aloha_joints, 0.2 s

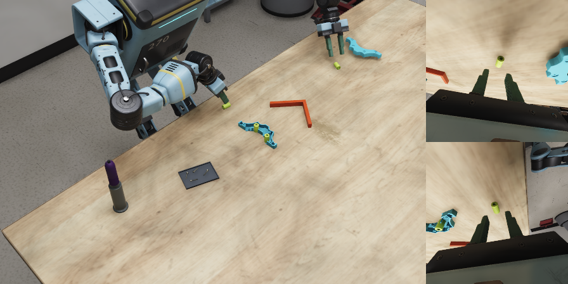R joints 106 28 -90 126 68 -68 18, 370 14 59, 6 42 -91, -99 16 0, 36. L joints 101 91 -85 100 103 -42 -26, 500 514 62, 51 -26 -82, 45 89 0, 36. Torso joints 350. Base. Camera 1423 -960 1251, -54 47 -70, 68 73 -4
[1.762, 1.591, -1.492, 1.742, 1.794, -0.732, -0.458, 0.32, 1.858, 0.487, -1.570, 2.206, 1.188, -1.191, 0.322, 0.33, 0.350, 0.000, 0.000, 0.000]

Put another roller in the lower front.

[1.762, 1.591, -1.492, 1.742, 1.794, -0.732, -0.459, 0.32, 1.854, 0.486, -1.573, 2.202, 1.184, -1.189, 0.320, 0.27, 0.350, 0.000, 0.000, 0.000]
